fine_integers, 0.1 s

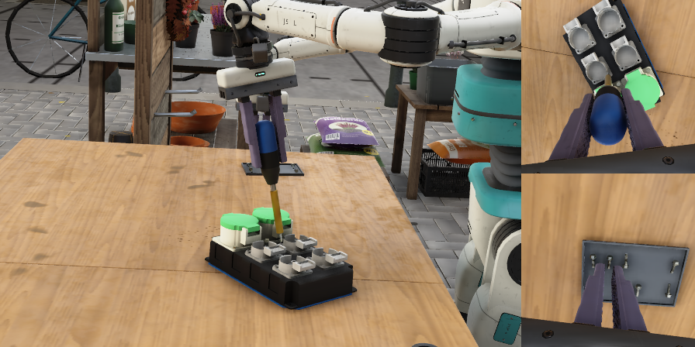R 577 -347 797, -1 4 -100, -98 -20 0, 11. L 484 319 971, -21 0 -98, 89 42 -19, 36. Base. Camera 337 1789 1363, 10 -96 -27, -99 -12 6
57680,-34737,79668,-24164,19695,408,1071,48364,31886,97113,-15903,-24980,1649,3595,0,0,0

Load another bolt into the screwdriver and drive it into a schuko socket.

57668,-34729,79672,-24164,19653,427,1071,48345,31860,97248,-15902,-24978,1647,34,-15,0,0
